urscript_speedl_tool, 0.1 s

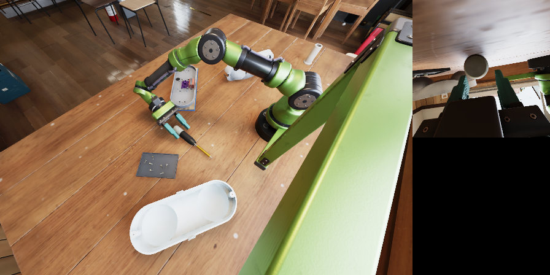R -101 487 290, 66 47 -58, 66 0 75, 50. Camera 527, 0 88 47, 100 0 0

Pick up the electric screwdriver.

speedl(in_tool([0.017, 0.002, 0.078, 0.00, 0.00, 0.00]), a=5)
rq_move(120)
